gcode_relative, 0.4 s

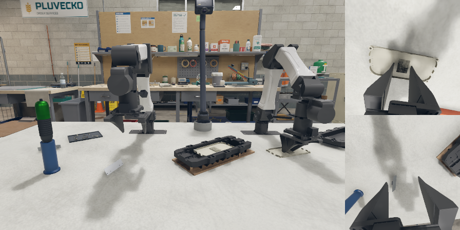R 400 -294 118, -4 -1 -100, 6 100 -1, 75. L 306 302 13, 0 0 -100, -32 95 0, 40. Camera 1019 -143 312, -97 -3 -22, -3 100 0

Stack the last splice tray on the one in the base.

T2 G91 G1 X0.1 Y-0.5 Z0.0 A0.0 B0.0 C0.0 S33.9
